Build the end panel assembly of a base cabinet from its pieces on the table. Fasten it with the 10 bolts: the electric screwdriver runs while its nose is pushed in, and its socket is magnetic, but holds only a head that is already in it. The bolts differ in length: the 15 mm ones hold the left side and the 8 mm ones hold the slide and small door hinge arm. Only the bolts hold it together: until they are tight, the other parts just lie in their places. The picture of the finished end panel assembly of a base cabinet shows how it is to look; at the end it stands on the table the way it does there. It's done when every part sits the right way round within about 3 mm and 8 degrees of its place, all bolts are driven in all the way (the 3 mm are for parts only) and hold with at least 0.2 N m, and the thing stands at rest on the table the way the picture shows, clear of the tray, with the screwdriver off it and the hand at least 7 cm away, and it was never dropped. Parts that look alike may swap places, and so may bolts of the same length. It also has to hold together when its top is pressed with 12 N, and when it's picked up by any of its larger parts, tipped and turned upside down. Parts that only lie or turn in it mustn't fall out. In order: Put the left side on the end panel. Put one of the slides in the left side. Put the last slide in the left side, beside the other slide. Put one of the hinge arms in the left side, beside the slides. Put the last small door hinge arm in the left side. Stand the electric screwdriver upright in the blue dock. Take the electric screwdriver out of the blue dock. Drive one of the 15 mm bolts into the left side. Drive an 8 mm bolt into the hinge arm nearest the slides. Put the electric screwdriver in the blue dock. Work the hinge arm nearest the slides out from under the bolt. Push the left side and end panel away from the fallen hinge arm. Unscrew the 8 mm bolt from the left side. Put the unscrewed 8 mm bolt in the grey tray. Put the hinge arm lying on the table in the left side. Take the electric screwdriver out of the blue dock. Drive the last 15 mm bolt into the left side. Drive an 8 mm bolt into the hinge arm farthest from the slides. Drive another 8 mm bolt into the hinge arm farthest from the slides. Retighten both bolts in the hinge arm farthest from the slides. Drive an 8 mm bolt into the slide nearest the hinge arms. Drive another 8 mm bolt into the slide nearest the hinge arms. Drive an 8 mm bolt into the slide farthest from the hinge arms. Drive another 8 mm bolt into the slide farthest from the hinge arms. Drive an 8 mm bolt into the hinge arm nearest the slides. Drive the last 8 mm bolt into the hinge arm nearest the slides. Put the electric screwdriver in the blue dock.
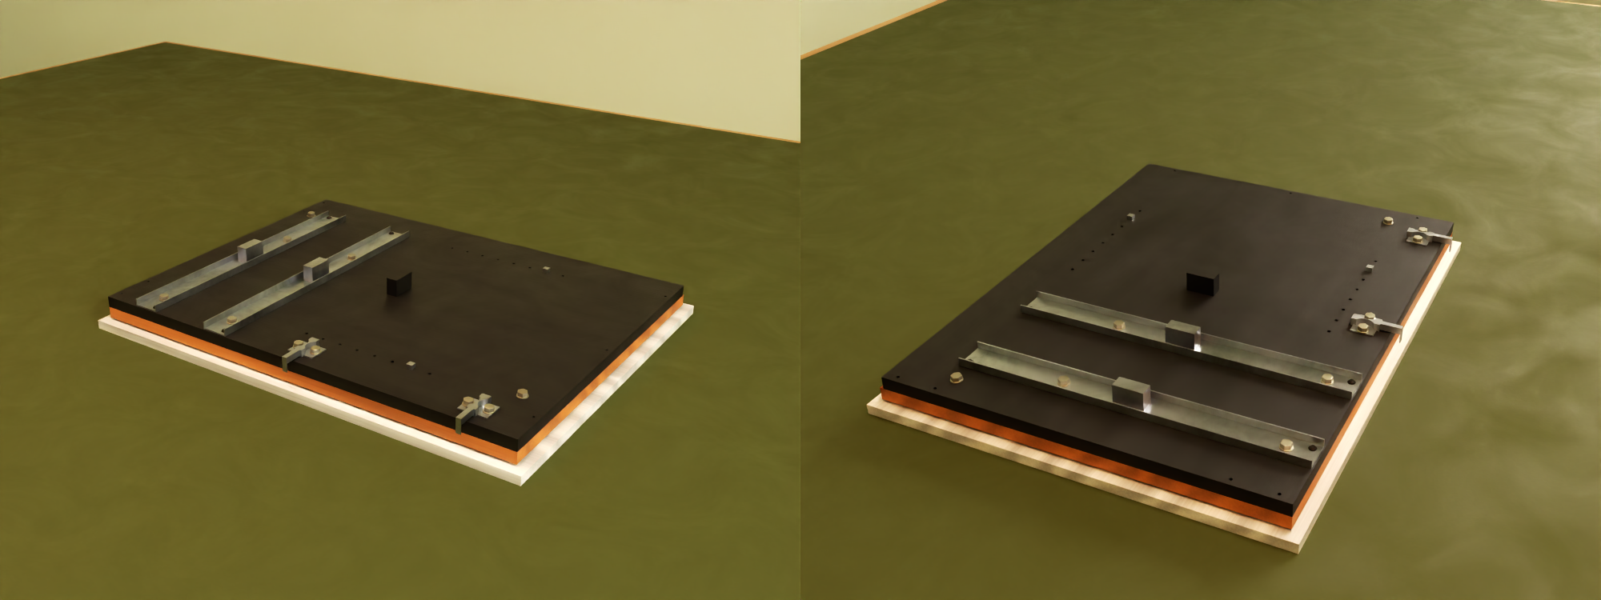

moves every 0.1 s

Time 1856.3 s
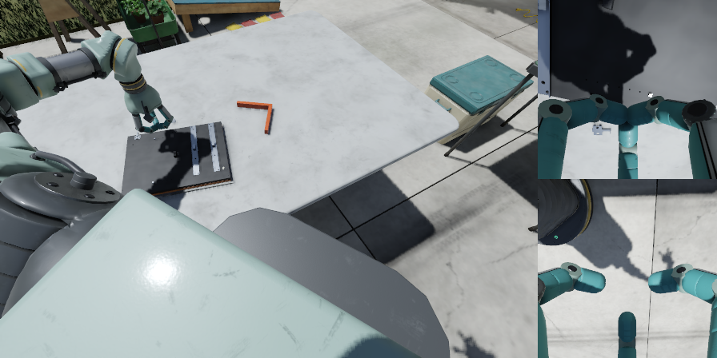C558 R619586269500600500600500493043t500470633i526515633m475514633e636522200 L411637381500600498445499417000t500507632i508496632m493497632e384560321 E530559

L456498468500508500500
L454499466501509500500
L453498465501509500500
L453498464500509500500e489457478
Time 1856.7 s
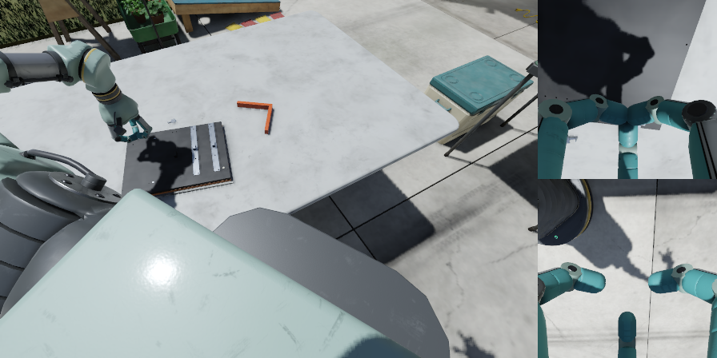C558 R619586269500600500600500493043t500470633i526515633m475514633e636522201 L398637371500600499437499422000t500507632i508497632m493497632e378546314 E530559

L452498463500509500500
L452498462500509500500
L452498463500509500500i498501499
L453498464500509500500
